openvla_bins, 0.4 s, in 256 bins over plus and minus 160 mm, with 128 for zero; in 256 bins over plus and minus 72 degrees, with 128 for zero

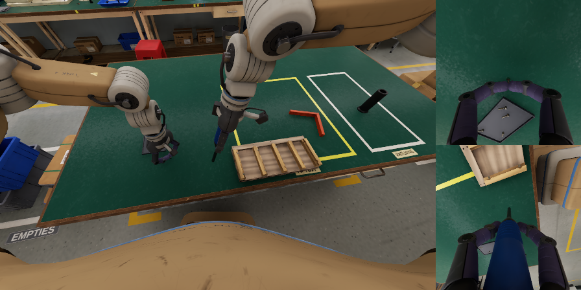R 6 -11 431, -19 55 81, -17 80 -58, 24, tips 0 -20 146, 0 21 147. L -189 48 570, 0 54 84, -64 64 -42, 0, tips 0 7 129, 0 -7 129. Base. Head 0 57. Camera 523, 0 -54 -84

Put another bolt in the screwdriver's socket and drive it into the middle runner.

128 128 128 128 128 128 19 128 128 128 128 128 128 147 137 122 128 114 104 0 128 128 128 128 128 128 128 128 128 128 128
